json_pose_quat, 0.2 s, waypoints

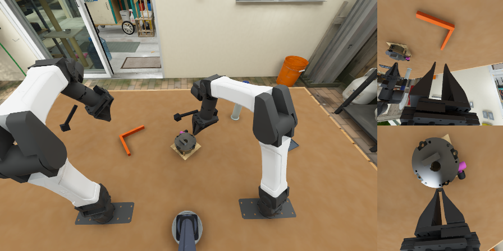R 360 -43 848, -5 10 -99, 88 47 1, 8. L 372 322 944, 32 -38 -87, 78 63 0, 21. Camera -82 -2 1403, 66 -2 -75, -3 -100 0
{"right": {"position": [0.360, -0.043, 0.848], "rotation": [0.045, -0.515, -0.855, -0.030], "gripper": 0.008}, "left": {"position": [0.372, 0.322, 0.944], "rotation": [0.233, 0.415, 0.873, -0.109], "gripper": 0.021}}

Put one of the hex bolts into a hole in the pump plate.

{"right": {"position": [0.358, -0.037, 0.844], "rotation": [0.046, -0.516, -0.855, -0.029], "gripper": 0.004}, "left": {"position": [0.372, 0.323, 0.943], "rotation": [0.233, 0.414, 0.873, -0.109]}}
